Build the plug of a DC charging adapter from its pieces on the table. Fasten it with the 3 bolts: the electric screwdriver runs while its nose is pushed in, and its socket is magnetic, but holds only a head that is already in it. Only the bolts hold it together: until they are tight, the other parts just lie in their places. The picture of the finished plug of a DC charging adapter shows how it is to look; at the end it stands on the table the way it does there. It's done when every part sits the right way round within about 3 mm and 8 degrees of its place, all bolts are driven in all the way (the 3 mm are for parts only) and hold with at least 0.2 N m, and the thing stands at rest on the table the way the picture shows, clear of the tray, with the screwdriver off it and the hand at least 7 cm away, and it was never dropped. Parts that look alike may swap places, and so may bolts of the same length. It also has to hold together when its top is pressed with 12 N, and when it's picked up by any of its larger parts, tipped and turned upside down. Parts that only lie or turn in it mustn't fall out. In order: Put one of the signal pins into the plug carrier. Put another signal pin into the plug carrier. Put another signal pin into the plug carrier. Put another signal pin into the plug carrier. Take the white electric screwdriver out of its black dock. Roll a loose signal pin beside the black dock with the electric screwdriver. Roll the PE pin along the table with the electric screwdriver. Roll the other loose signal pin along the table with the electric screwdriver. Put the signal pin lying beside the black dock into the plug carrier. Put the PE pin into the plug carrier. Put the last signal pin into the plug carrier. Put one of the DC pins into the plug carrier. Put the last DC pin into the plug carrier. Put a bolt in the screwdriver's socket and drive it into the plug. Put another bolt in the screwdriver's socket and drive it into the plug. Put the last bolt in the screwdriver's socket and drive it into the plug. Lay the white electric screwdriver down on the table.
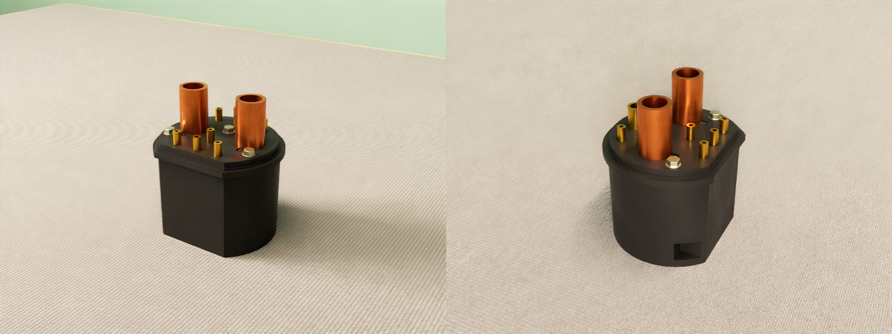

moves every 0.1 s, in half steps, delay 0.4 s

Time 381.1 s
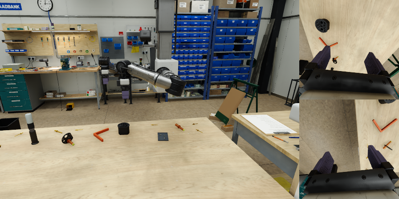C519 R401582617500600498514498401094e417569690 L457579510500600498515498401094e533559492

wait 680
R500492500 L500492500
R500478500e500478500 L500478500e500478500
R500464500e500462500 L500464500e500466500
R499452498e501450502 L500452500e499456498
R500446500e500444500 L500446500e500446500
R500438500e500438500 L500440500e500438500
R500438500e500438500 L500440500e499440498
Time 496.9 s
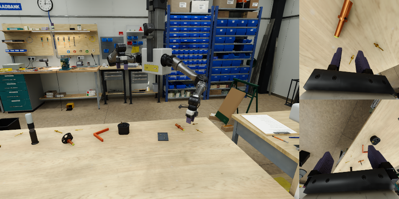C519 R433557642501600498573498431094e400544709 L579653568495600508566498575039e612584637

hold
hold
hold
hold
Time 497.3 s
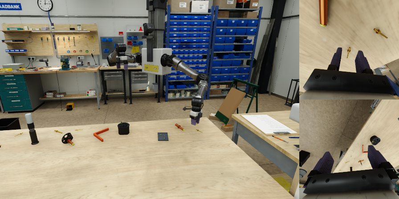C519 R433557642501600498573498431094e400544709 L588656567502600501573498568039e615582639

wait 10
L501502502500500500484
L501508502
L502518499
L502532499
L503540498
L503542501
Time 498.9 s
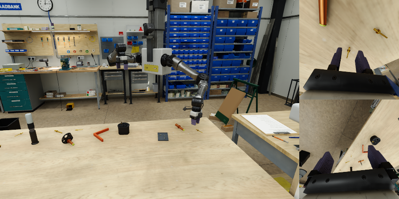C519 R433557642501600498573498431094e400544709 L588657568502600501573498568039e615582639

L503536501
L503528501
L502518499
L500508500
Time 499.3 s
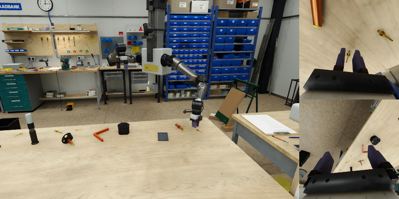C519 R433557642501600498573498431094e400544709 L588664567501600501573498568023e612586639

hold
L500500500
hold
hold
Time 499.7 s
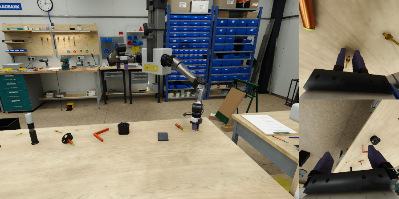C519 R433557642501600498573498431094e400544709 L589669567502600501573498568023e609590639

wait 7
L500502500
L503504501500502500500
L502506499
L502506499
L499504498
hold
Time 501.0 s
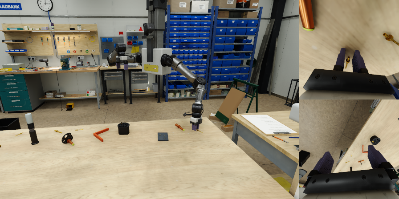C519 R433557642501600498573498431094e400544709 L589669567502600501573498568023e609591639

hold
L501500502500500500477
hold
hold
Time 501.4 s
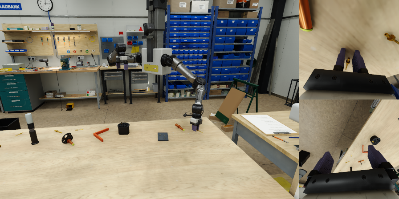C519 R433557642501600498573498431094e400544709 L589670567502600501574498567023e609591639

hold
hold
hold
hold
hold
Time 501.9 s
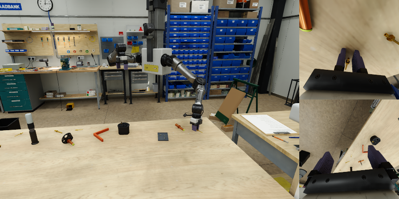C519 R433557642501600498573498431094e400544709 L589670567502600501574498567016e609591639

hold
hold
hold
hold
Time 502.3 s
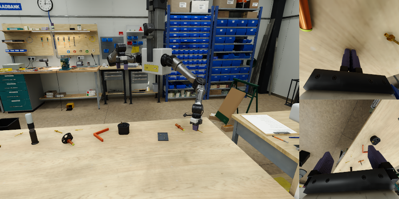C519 R433557642501600498573498431094e400544709 L589670567502600501574498567004e609591639

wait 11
L500492500
L500480500
L496458500502498499500e519468494
L487438501504494503500
L467436498508488510500
L443450500513480516500
L425462501517474518500
L423466502518474520500
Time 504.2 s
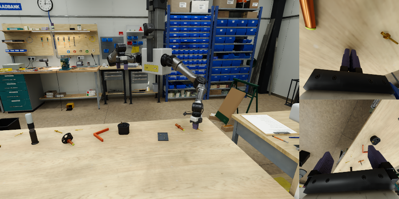C519 R433557642501600498573498431094e400544709 L588666568502600502573498568004e611588639

L425468501516474521500
L424466499514472522500
L422464500513472523500
L422464500511472524500
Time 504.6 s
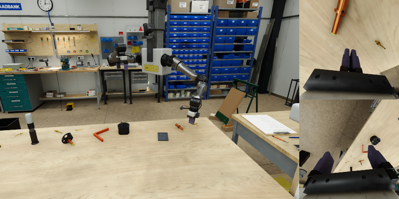C519 R433557642501600498573498431094e400544709 L578654568492599510564498577004e611585637

L424466499509474525500
L425468496509474525500
L425470496509472525500
L426472495507472526500
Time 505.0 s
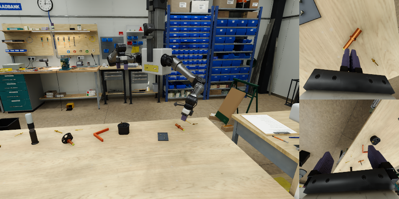C519 R433557642501600498573498431094e400544709 L561647568473595517547497588004e606589635

L426476495505474525500
L426476495503474526500
L426478495501472527500
L426480495501472527500
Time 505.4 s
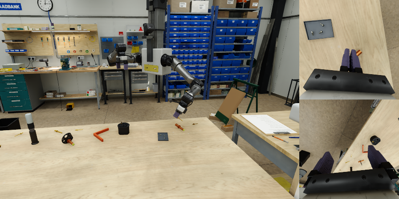C519 R433557642501600498573498431094e400544709 L544640568454587516528497596004e601594635

L426484495500472525500
L426486495499472526500
L426490495497474527500
L426492495496474525500
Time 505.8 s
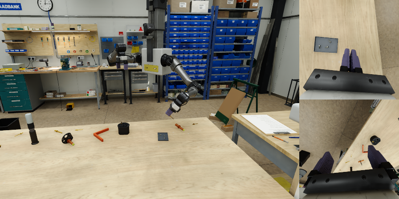C519 R433557642501600498573498431094e400544709 L528635567435576507509498600004e596601637

L426494495496472525500
L427496493493472524500
L427498493491472525500
L430498493490472524500
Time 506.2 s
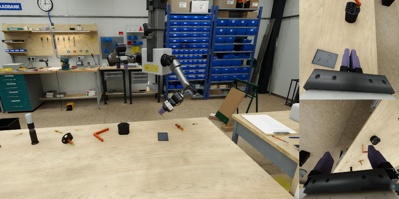C519 R433557642501600498573498431094e400544709 L512632566422562492489498599004e589610641

L431498495490472524500
L432498497488472523500
L431498495487472521500
L430498493485472522500
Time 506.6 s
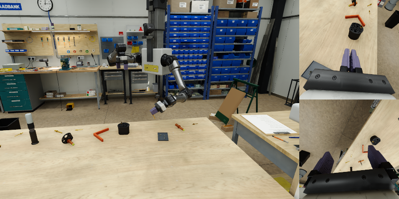C519 R433557642501600498573498431094e400544709 L496631565415546473469498595004e578619646

L432498492485474522500
L434500493486474519500
L447502495487478514500
L461500496490484510500
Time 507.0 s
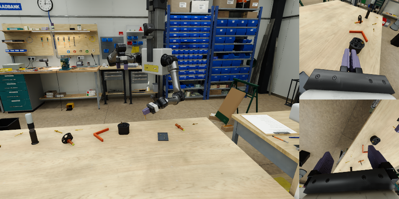C519 R433557642501600498573498431094e400544709 L481631564417528453450499587004e563627654

L480500497494490506500
hold
hold
hold
